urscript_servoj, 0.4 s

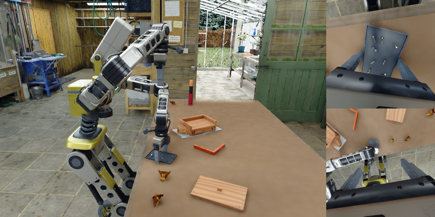R joints 132 40 -88 93 -54 115 -118, 364 -177 439, 0 0 -100, 0 -100 0, 110. L joints 82 -5 -106 83 84 -74 69, 360 -100 15, 0 0 -100, 35 94 0, 96. Torso joints 361. Base. Camera 436 -1165 646, -6 94 -32, 100 6 0
servoj([2.3035, 0.6933, -1.5412, 1.6279, -0.9360, 2.0011, -2.0570]) # right
rq_move(0) # right
servoj([1.4268, -0.0906, -1.8535, 1.4440, 1.4608, -1.2875, 1.2107]) # left
rq_move(33) # left
set_torso([0.361])
set_base([0.000, 0.000, 0.0000])

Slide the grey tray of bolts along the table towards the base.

servoj([2.3042, 0.6937, -1.5407, 1.6297, -0.9351, 2.0007, -2.0557]) # right
servoj([1.4167, -0.1288, -1.8464, 1.3900, 1.4655, -1.2933, 1.1834]) # left
rq_move(70) # left
set_base([0.000, 0.000, -0.0002])
